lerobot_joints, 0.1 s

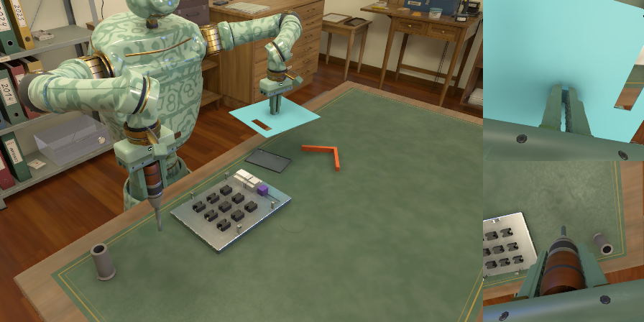R joints 122 44 -100 66 -122 124 -22, 603 -359 286, 1 -1 -100, 0 -100 1, 38. L joints 120 59 -104 125 -115 103 22, 426 254 179, 0 0 -100, -17 -99 1, 7. Torso joints 241. Base. Camera 1173 -664 775, -58 58 -57, 71 70 -1
{"right_j1.pos": 122.4, "right_j2.pos": 44.0, "right_j3.pos": -99.9, "right_j4.pos": 65.5, "right_j5.pos": -121.8, "right_j6.pos": 123.7, "right_j7.pos": -21.9, "right_grip.pos": 34, "left_j1.pos": 119.7, "left_j2.pos": 59.4, "left_j3.pos": -104.5, "left_j4.pos": 124.6, "left_j5.pos": -114.7, "left_j6.pos": 103.4, "left_j7.pos": 21.9, "left_grip.pos": 6, "t1.pos": 241.2, "forward.pos": 0.0, "left.pos": 0.0, "turn_left.pos": 0.0}

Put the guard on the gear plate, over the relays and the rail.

{"right_j1.pos": 122.4, "right_j2.pos": 43.9, "right_j3.pos": -100.0, "right_j4.pos": 65.2, "right_j5.pos": -121.8, "right_j6.pos": 123.8, "right_j7.pos": -22.1, "right_grip.pos": 25, "left_j1.pos": 119.6, "left_j2.pos": 59.3, "left_j3.pos": -104.5, "left_j4.pos": 124.6, "left_j5.pos": -114.7, "left_j6.pos": 103.4, "left_j7.pos": 21.9, "left_grip.pos": 0, "t1.pos": 241.4, "forward.pos": -1.9, "left.pos": -29.8, "turn_left.pos": 3.0}
